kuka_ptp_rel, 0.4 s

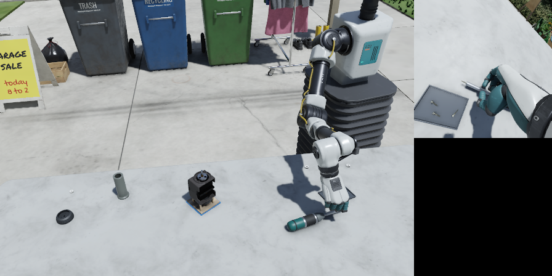R joints 40 27 73 31 -89 -5, 565 -407 810, -26 11 -96, 97 2 -26, 3, tips 18 34 106, 18 60 108, 7 44 74, -10 41 66, -21 39 59. Torso joints 288. Base. Camera 1316 -1018 1750, -79 18 -58, 26 96 -6

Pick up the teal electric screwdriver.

PTP_REL {A1 -4.05, A2 9.82, A3 1.33, A4 7.99, A5 12.12, A6 -4.09}
GRIP(3.3)
